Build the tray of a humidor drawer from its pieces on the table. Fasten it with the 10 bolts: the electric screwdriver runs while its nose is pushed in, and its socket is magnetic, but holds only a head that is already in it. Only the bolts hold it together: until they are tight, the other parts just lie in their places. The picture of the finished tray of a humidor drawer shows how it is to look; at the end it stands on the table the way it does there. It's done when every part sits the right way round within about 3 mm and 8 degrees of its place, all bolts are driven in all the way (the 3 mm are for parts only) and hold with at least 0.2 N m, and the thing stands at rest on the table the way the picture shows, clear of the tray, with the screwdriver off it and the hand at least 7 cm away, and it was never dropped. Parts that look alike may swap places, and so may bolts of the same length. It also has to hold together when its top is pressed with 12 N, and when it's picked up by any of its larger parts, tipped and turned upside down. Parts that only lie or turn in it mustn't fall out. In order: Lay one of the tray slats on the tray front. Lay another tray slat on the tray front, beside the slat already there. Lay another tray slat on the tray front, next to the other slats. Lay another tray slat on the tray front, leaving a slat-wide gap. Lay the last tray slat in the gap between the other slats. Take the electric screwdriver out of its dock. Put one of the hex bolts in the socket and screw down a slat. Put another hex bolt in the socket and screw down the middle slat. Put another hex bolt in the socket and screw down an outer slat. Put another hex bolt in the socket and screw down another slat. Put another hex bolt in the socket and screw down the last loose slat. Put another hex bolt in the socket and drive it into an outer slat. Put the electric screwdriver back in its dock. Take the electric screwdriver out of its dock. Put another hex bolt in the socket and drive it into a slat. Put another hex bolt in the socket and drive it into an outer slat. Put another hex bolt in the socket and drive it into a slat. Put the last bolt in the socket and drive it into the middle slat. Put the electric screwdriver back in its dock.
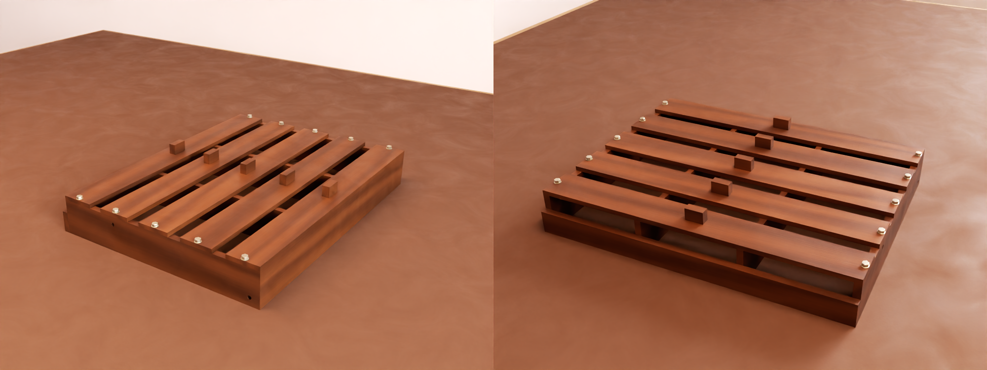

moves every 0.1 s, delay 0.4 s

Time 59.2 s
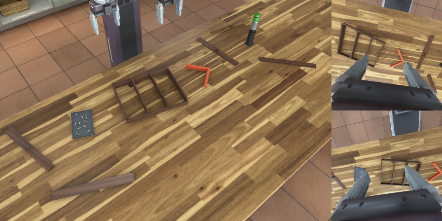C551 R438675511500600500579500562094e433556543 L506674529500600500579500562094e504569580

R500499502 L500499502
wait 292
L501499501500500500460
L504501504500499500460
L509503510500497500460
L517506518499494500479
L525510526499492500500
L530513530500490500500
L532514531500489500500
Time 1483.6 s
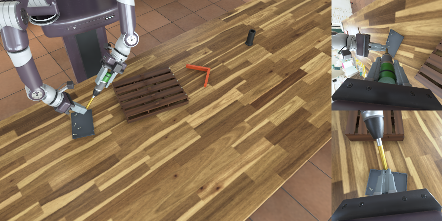C551 R413734443558579521550486414006e377622449 L432709459445570455566570528033e460606515

R498497500 L503495503
R496495499 L505492505501500500500
R494494498 L508489508504500499500
R495495499 L507488508509499497500
R497496500 L505487508514497495500
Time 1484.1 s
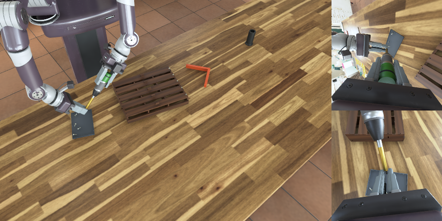C551 R413734443558578521550486414010e377622449 L432709459445570455566570528033e460606515

R501498501 L503488508518497494500
R507499503501500500500 L503489507520497494500
R516500507501500501500 L503491506520496493500
R527501512501500503500 L502492506520495492500
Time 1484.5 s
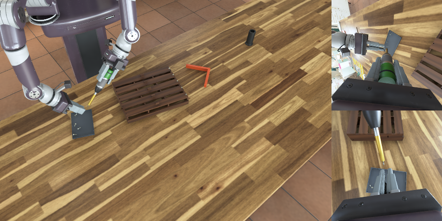C551 R411733442558578521550486414008e375620449 L435706461446574460567566533033e461601516

R536501516501500503500 L502494506520495491500
R541501518501500503500 L501496505519496491500
R543501519502500504500 L501496507518495490500
R543500519502500504500 L502497512515493489500
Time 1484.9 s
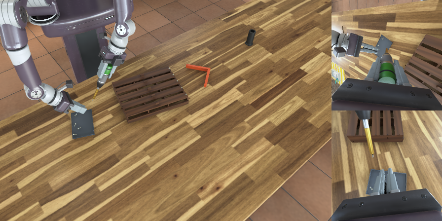C551 R414732443558579522550487414008e378620449 L436701464456588481570547553033e458592512

R544500518501500503500 L502498523509491488500
R544500517501500503500 L501498535502489487500
R545500518501501503500 L501497544497488486500
R544499517501501503500 L502497547495488486500
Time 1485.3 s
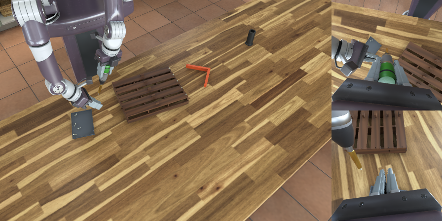C551 R431734451553581524551492414008e394619453 L436700466469595506570519568033e453592507

R539502515501500502500 L501500541495489488500
R528508510501500501500 L501504529496492491500
R518512505501500501500 L500506517498495495500
R508513502 L500506507499498498500
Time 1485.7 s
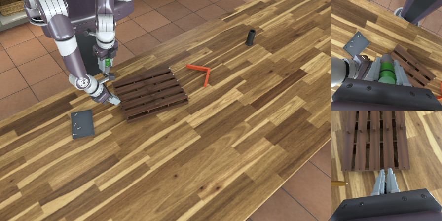C551 R449734458548584525551497414008e410620461 L437700479486599507561503580033e447585513

R502511500 L500504502
R499508501
R499504501
R499502501
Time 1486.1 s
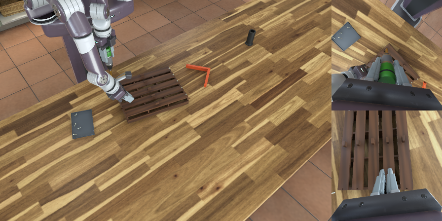C551 R462737463546585527551500414008e419624465 L437701492499600500551501586033e442581520

hold
R499502501 L500499501
hold
hold
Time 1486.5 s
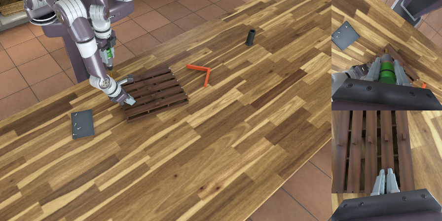C551 R463741463546585527551500414008e420627465 L437703492500600499550500587033e442581520

hold
hold
hold
hold
hold
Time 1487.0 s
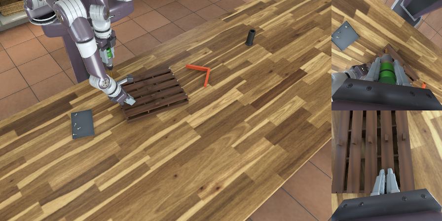C551 R463741463546585527551500414008e420627465 L437703492500600499550500587033e442581519

hold
hold
hold
hold
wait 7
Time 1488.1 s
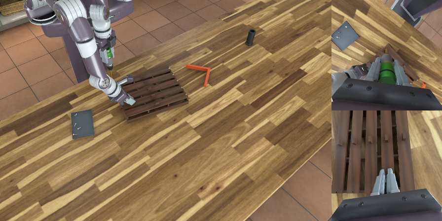C551 R463741463546585527551500414008e420627465 L437703492500600499550500587033e442581519

hold
hold
hold
hold
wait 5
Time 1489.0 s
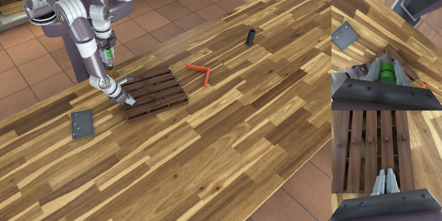C551 R463741463546585527551500414008e420627465 L437703492500600499550500587033e442581519

hold
hold
hold
hold
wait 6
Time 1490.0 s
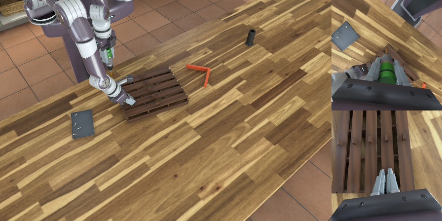C551 R463741463546585527551500414008e420627465 L437703492500600499550500587033e442581519

hold
hold
hold
hold
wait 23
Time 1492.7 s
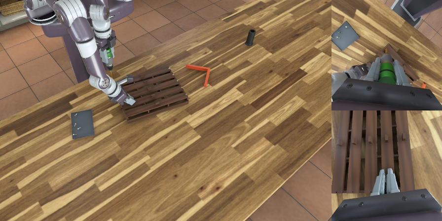C551 R463741463546585527551500414008e420627465 L437703492500600499550500587033e442581519

hold
hold
hold
hold
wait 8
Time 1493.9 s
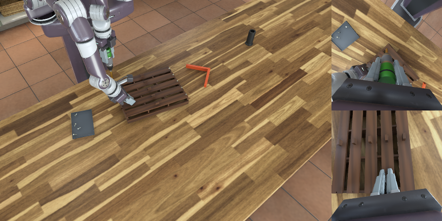C551 R463741463546585527551500414008e420627465 L437703492500600499550500587033e442581519

hold
hold
hold
hold
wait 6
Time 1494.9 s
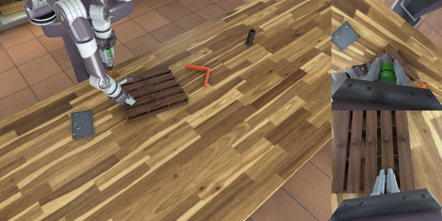C551 R463741463546585527551500414008e420627465 L437703492500600499550500587033e442581519

hold
hold
hold
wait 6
L500499501
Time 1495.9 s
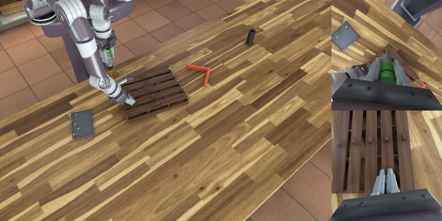C551 R463741463546585527551500414008e420627465 L437703492500600499550500587033e442581519

L500501501
L500504501
L500507500
L500507499
L500506499
L500504500
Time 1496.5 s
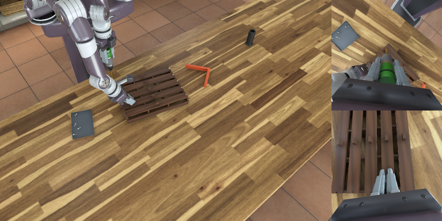C551 R463741463546585527551500414008e420627465 L437704492500600500550500587033e442582519

L500502501
L500500501
hold
hold
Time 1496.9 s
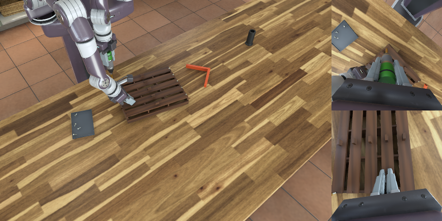C551 R463741463546585527551500414008e420627465 L437707492500600500550500587033e442584517

hold
hold
hold
hold
hold
hold
hold
hold
L500499501
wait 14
L499498501
hold
hold
hold
hold
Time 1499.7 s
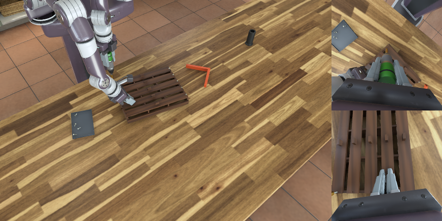C551 R463741463546585527551500414008e420627465 L437708492500600499550500587033e442585516

hold
hold
hold
hold
hold
hold
hold
hold
hold
hold
hold
hold
hold
hold
hold
hold
hold
L499498501
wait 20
L499500501
L499502501
hold
L500501501
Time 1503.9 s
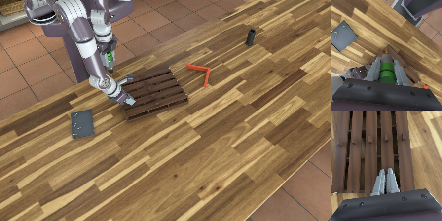C551 R463741463546585527551500414008e420627465 L437708492500600499550500587033e441585516

L500502501
L499503502
L499503502
R500499501500500500500 L500498501
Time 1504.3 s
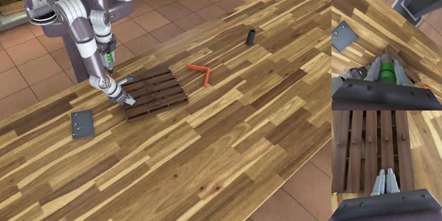C551 R463741463546585527551500414008e420627465 L437708492500600499550500587033e441585516

hold
hold
L500500501
hold
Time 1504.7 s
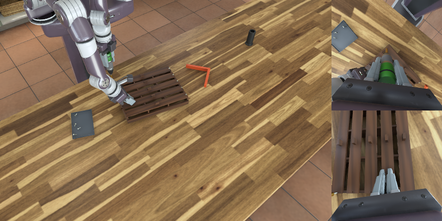C551 R463741463546585527551500414008e420627465 L437709492500600499550501587033e441586516

hold
hold
hold
hold
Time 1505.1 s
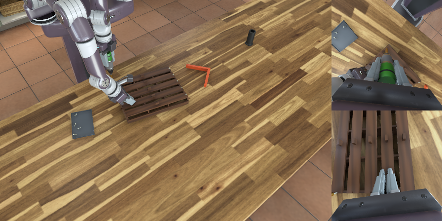C551 R463741463546585527551500414008e420627465 L437708492500600500550500587033e441585516

hold
hold
hold
hold
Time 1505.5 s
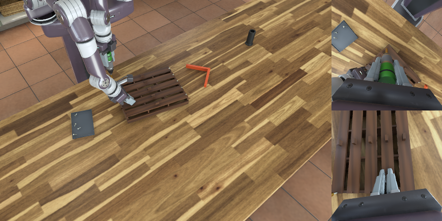C551 R463741463546585527551500414008e420627465 L437708492500600500550500587033e441585516

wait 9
L500499501
L500497501
L500494501
L500491501
L500489501
L501489501
L501491500
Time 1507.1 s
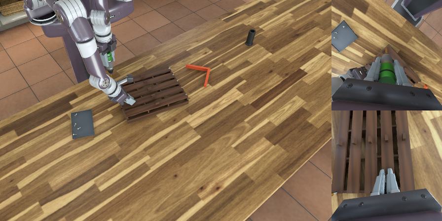C551 R463741463546585527551500414008e420627465 L437708492500600500550500587033e441585516

L500494500
L500496500
hold
hold
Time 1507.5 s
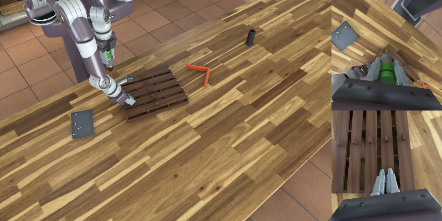C551 R463741463546585527551500414008e420627465 L437704492500600500550500587033e442582519

hold
hold
hold
hold
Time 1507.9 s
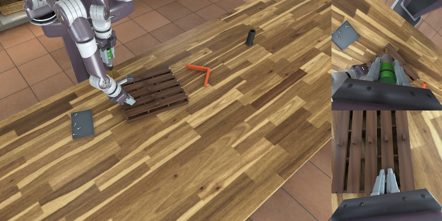C551 R463741463546585527551500414008e420627465 L437703492500600499550500587033e442581520

hold
hold
hold
hold
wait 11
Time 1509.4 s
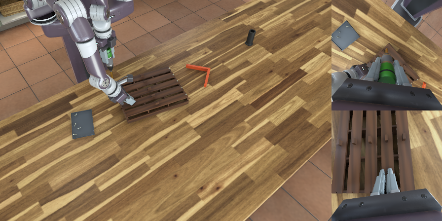C551 R463741463546585527551500414008e420627465 L437703492500600499550500587033e442581519

hold
hold
hold
hold
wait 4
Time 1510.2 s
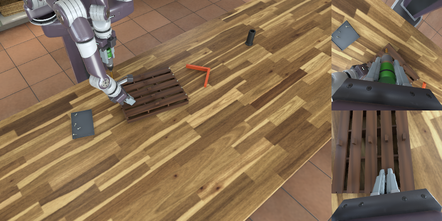C551 R463741463546585527551500414008e420627465 L437703492500600499550500587033e442581519

hold
hold
hold
hold
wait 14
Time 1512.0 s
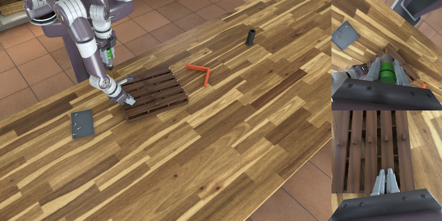C551 R463741463546585527551500414008e420627465 L437703492500600499550500587033e442581519

hold
hold
hold
hold
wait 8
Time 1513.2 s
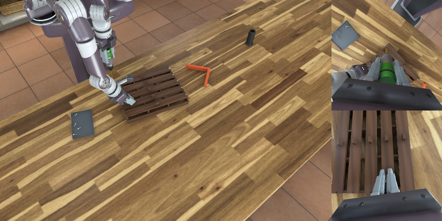C551 R463741463546585527551500414008e420627465 L437703492500600499550500587033e442581519

hold
hold
hold
hold
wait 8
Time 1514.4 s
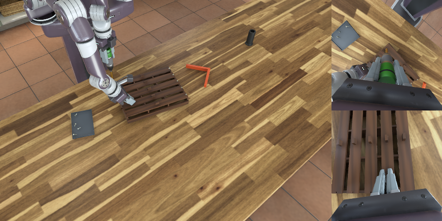C551 R463741463546585527551500414008e420627465 L437703492500600499550500587033e442581519

hold
hold
hold
hold
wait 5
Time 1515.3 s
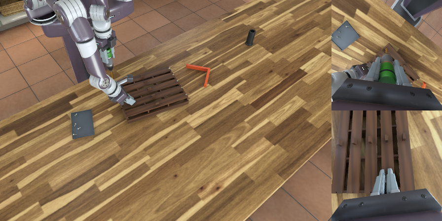C551 R463741463546585527551500414008e420627465 L437703492500600499550500587033e442581519

hold
hold
hold
hold
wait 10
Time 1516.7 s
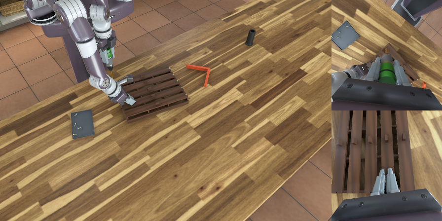C551 R463741463546585527551500414008e420627465 L437703492500600499550500587033e442581519

hold
hold
hold
hold
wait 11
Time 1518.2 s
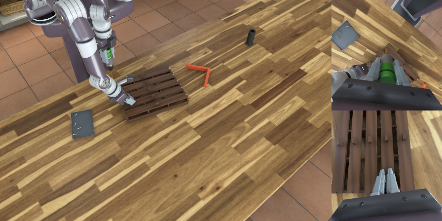C551 R463741463546585527551500414008e420627465 L437703492500600499550500587033e442581519

hold
hold
hold
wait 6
R499499500 L499499501
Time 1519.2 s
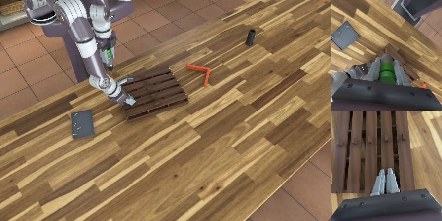C551 R463741463546585527551500414008e420627465 L437703492500600499550500587033e442581519

R498498500 L499501501
R497497501 L499503501
R498499501499500500500 L498505502
R499501501 L498507503
R500502501 L499506503
R500502501 L500504503
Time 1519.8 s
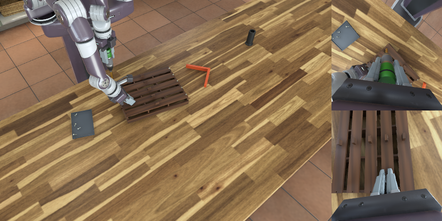C551 R463741463546585527551500414008e420627465 L437703492500600500550500587033e442582519

L500502502
L500501501
hold
hold
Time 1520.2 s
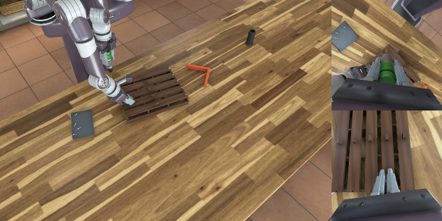C551 R462741463546585526551499414008e420627465 L437706492500600500550500587033e441584517

hold
hold
hold
hold
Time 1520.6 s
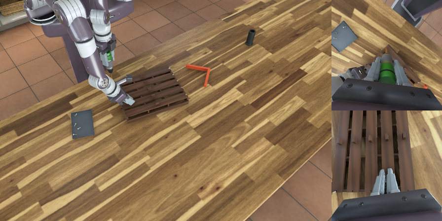C551 R462741463546585527551499414008e420627465 L437708493500600499550500587033e441585516

hold
hold
hold
hold
hold
hold
hold
hold
hold
hold
hold
hold
hold
hold
L501499500
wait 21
L500501501
L499503501
L499503501
L499501500
L500501500
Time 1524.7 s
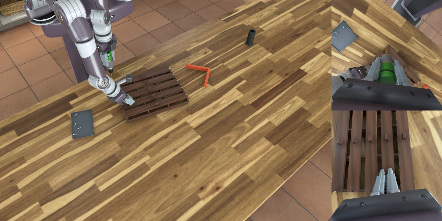C551 R462741463546585527551499414008e420627465 L437708493500600499550500587033e441585516

hold
hold
L499499501
hold
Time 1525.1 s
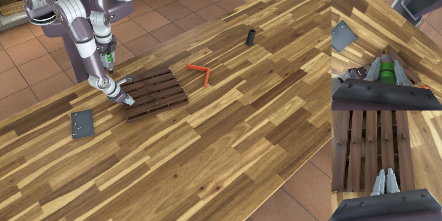C551 R462741463546585527551499414008e420627465 L437709493501600500550500587033e441586515

hold
L500499501
hold
hold
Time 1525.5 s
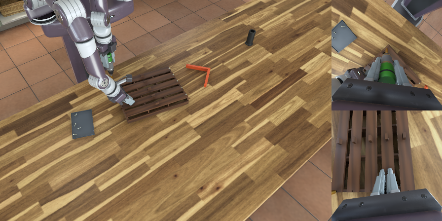C551 R462741463546585527551499414008e420627465 L437710493500600500550500587033e441587515

hold
hold
hold
hold
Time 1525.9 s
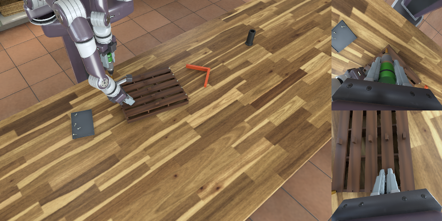C551 R462741463546585527551499414008e420627465 L437710493500600500550500587033e441586515

hold
hold
hold
hold
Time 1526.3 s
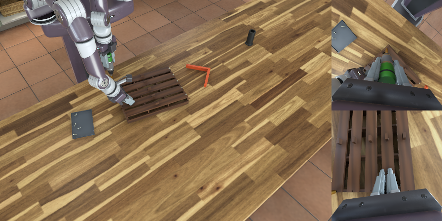C551 R462741463546585527551499414008e420627465 L437710493500600499550500587033e441586515

hold
hold
hold
hold
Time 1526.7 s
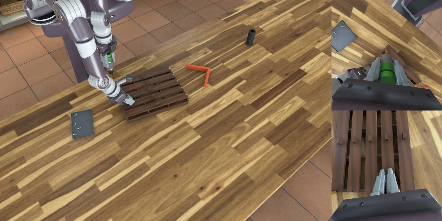C551 R462741463546585527551499414008e420627465 L437710493500600499550500587033e441586515

hold
hold
hold
hold
